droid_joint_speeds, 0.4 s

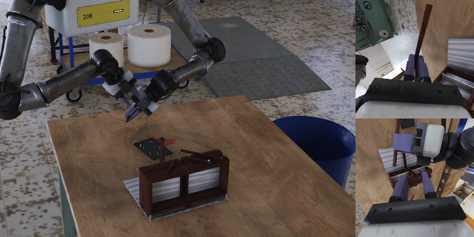R joints 33 35 -65 133 53 -76 80, 305 -27 358, 0 54 -84, 0 84 54, 33. L joints 21 35 -69 119 65 -56 23, 244 2 253, -25 -69 -67, 52 49 -70, 7. Torso joints 583. Base. Camera 1778 -906 1174, -71 52 -46, 58 81 2

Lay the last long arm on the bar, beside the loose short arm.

[0.00, 0.00, 0.00, 0.00, 0.00, 0.00, 0.00, 0.65, 0.02, 0.00, 0.41, -0.05, 0.23, 0.17, 0.72, 1.00, 0.000, 0.000, 0.000, 0.000]
